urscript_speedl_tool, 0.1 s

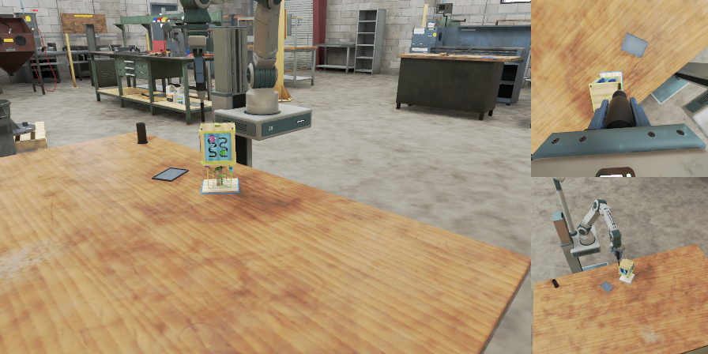R -198 131 1212, 0 100 0, -11 0 99, 37. Base. Camera 1231, 0 35 94, 100 0 0

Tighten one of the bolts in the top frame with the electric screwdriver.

speedl(in_tool([0.006, -0.003, 0.019, 0.00, 0.00, 0.00]), a=5)
rq_move(192)
set_base([0.000, 0.000, 0.00])
